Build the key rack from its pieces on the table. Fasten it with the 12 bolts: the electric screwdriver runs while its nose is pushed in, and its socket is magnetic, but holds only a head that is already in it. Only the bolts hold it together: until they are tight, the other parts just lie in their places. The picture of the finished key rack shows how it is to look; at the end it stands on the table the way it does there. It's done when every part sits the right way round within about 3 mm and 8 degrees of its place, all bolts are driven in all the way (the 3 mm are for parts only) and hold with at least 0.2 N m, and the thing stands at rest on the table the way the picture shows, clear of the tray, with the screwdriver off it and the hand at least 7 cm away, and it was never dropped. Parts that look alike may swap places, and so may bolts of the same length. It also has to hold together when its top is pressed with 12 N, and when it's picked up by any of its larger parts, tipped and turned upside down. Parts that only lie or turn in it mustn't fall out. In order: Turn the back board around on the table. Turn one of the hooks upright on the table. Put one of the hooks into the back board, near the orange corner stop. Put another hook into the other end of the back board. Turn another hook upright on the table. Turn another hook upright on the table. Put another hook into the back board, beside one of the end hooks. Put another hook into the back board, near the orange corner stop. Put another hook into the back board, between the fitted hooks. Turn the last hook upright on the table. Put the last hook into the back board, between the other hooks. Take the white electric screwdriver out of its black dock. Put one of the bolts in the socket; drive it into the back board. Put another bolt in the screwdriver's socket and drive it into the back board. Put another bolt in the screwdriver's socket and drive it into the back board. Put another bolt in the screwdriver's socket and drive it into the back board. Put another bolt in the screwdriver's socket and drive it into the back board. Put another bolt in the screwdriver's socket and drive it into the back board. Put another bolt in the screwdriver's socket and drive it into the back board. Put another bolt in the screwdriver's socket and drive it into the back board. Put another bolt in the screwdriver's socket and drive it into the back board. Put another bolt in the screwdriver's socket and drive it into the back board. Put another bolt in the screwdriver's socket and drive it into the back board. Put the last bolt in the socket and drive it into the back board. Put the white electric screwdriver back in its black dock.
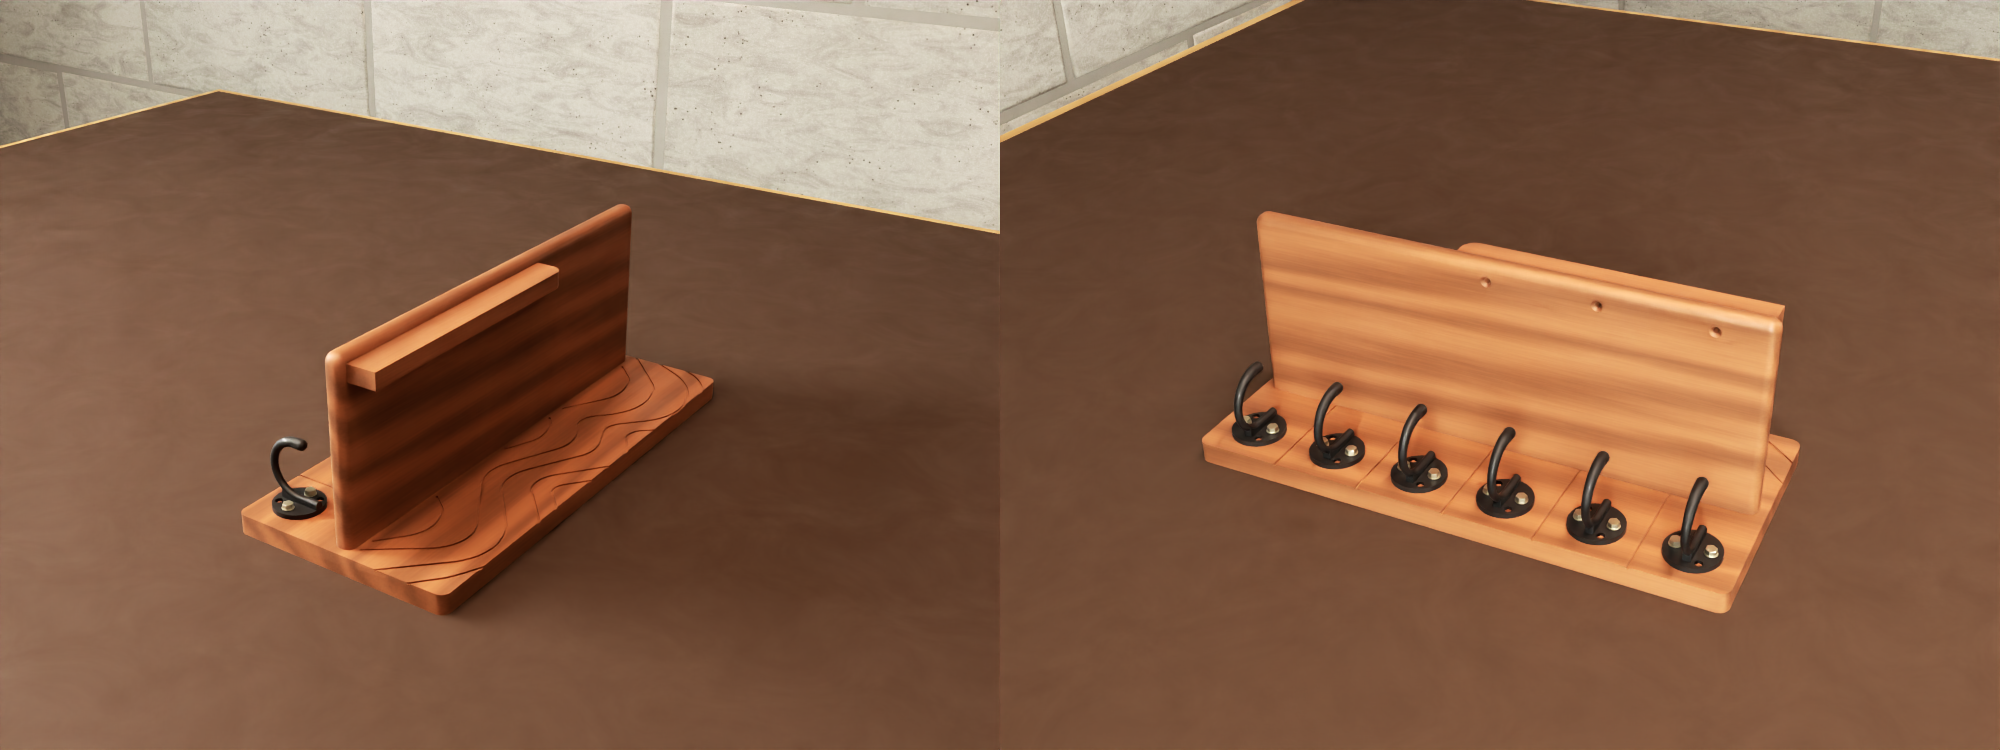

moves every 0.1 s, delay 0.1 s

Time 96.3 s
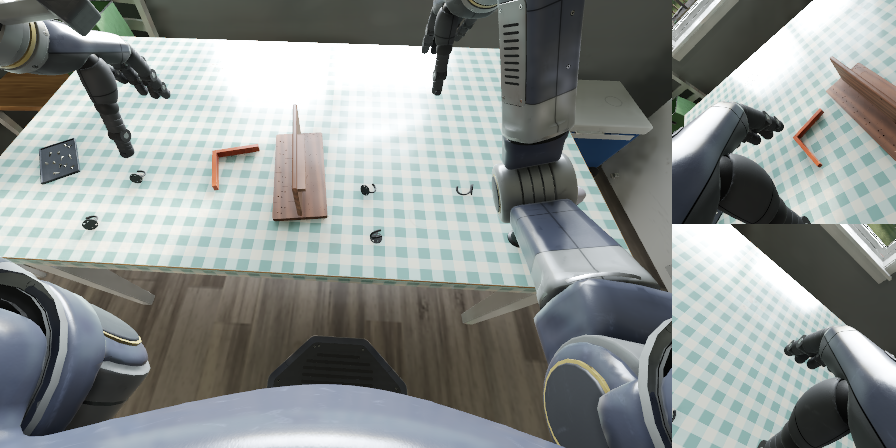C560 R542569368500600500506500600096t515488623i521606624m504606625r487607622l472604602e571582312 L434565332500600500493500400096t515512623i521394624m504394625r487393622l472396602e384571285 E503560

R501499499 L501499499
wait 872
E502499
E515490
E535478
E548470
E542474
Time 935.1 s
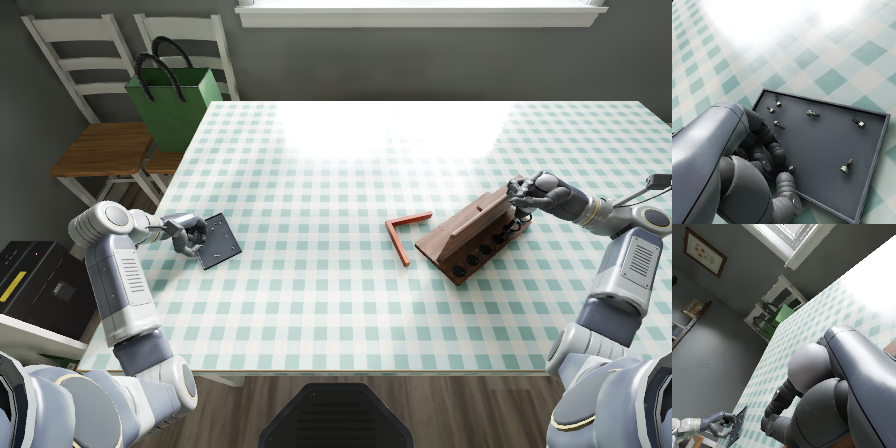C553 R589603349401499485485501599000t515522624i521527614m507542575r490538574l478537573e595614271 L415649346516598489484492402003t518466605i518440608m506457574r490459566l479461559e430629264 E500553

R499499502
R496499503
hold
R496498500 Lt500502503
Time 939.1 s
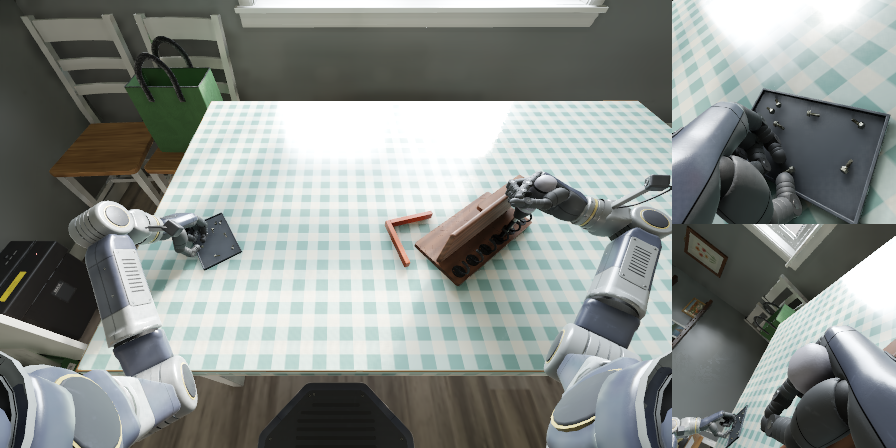C553 R589603349401500485485500599000t515522624i521527614m507542575r490538574l478537573e594614271 L415649346516598489484492402003t517466605i518440608m506457574r490459566l479461559e430629264 E500553

R499503499
R499505499
R499506499
R499506500
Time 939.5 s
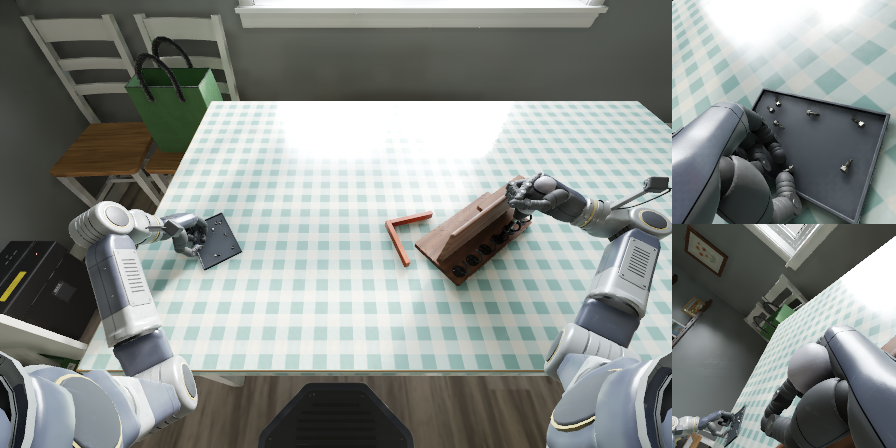C553 R589604349401500485485500599000t516521624i521527614m507542575r490538574l478537573e595614271 L415649346516598489484492402003t518466605i518440608m506457574r490459566l479461559e430629264 E500553

Ri503485487
hold
R500504501 Lt499501502
Ri504484486
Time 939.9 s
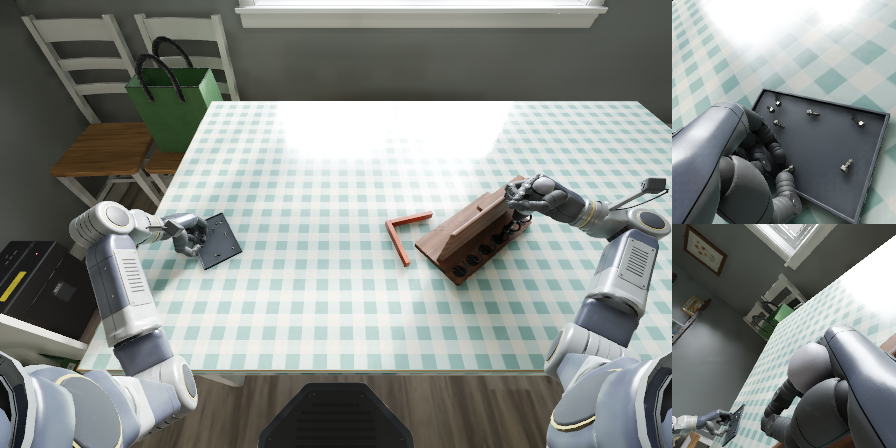C553 R589605349401501485485500599000t516522624i521527614m507542575r490538574l478537573e595614272 L415649346516598489484492402003t518466604i518440608m506457574r490459566l479461559e430629264 E500553

hold
Ri504484485
Rt508525493 Lt499502502
R500504500
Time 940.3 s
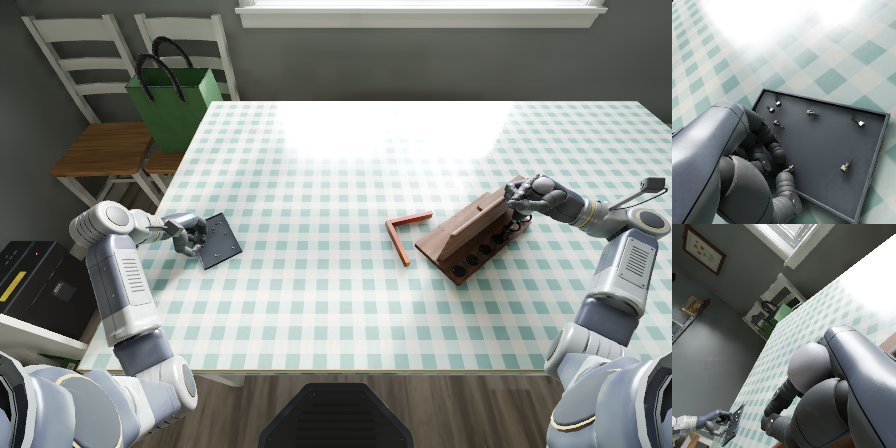C553 R589605349401501485485500599000t516522624i521528615m507542575r490538574l478537573e595614272 L415649346516598489484492402003t518466605i518440608m506457574r490459566l479461559e430629264 E500553

hold
Ri503485486
R500504500
hold
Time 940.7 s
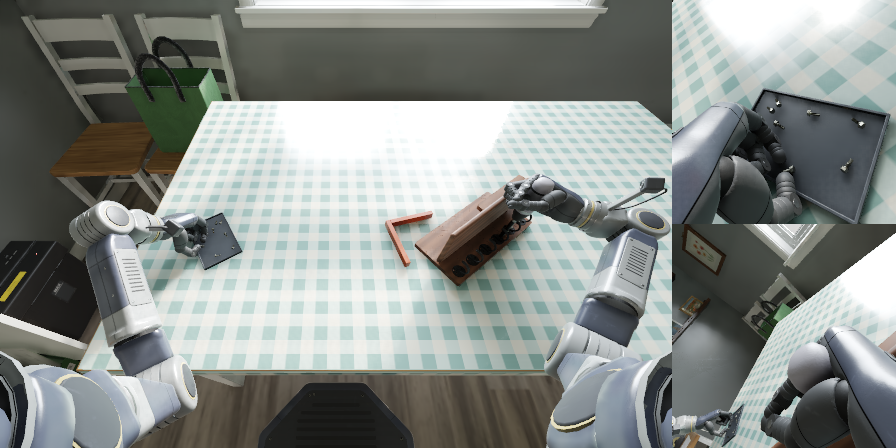C553 R589605349401501485485501599000t516522624i521527614m507542575r490538574l478537573e595614272 L415649346516598489484492402003t518466605i518440608m506457574r490459566l479461559e430629264 E500553

R500504500
hold
hold
Lt499501502
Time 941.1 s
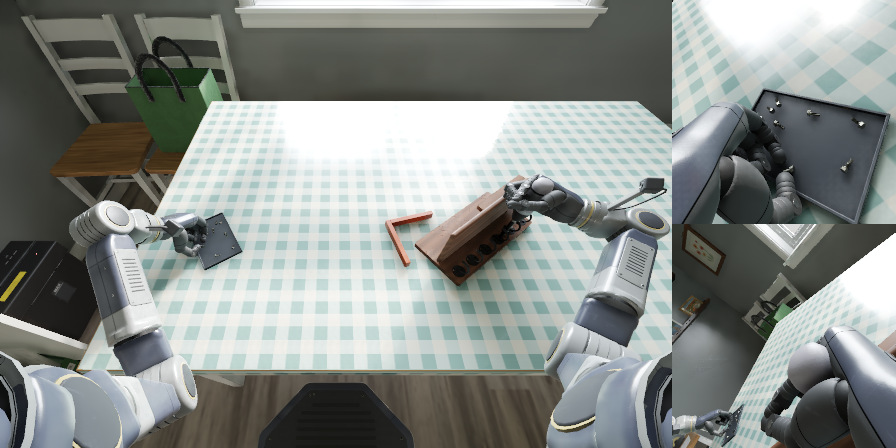C553 R589605349401501485485501599000t515522624i521527614m507542575r490538574l478537573e595614272 L415649346516598489484492402003t518466605i518440608m506457574r490459566l479461559e430629264 E500553

hold
hold
R500504499
Lt499497502i500505500
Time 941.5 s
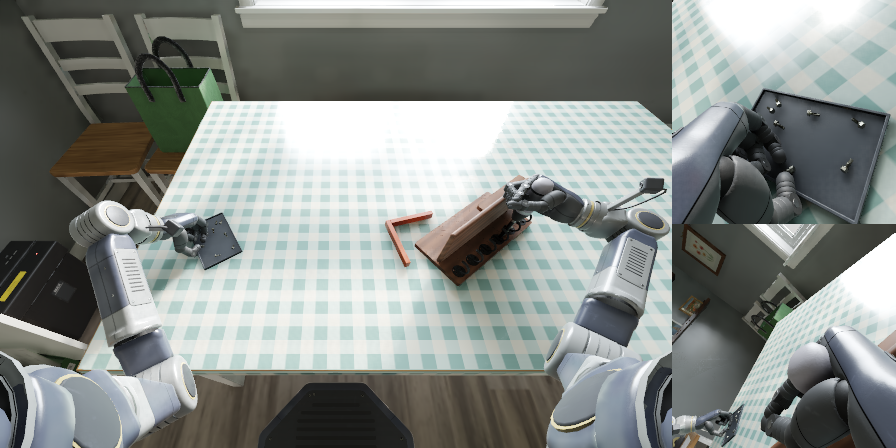C553 R589605349401501485485501599000t515522624i521527614m507542575r490538574l478537573e595614272 L415649346516598489484492402003t518466605i518440608m506457574r490459566l479461559e430629264 E500553

L500502499t500497501
R500504500 Lt500497501i501505500
R500504500499500501500 Li501505500
Lt500498501i501505500
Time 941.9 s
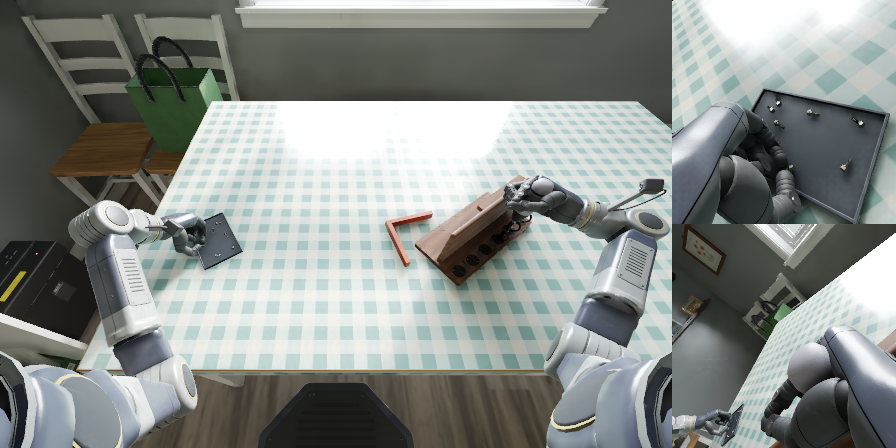C553 R589605349401501485485500599000t515522624i521527614m507542575r490538574l478537573e595614272 L415649346516598489484492402000t518464605i519444608m506457574r490459566l479461559e430629264 E500553

hold
Lt500498501
Lt500497501
R500502499
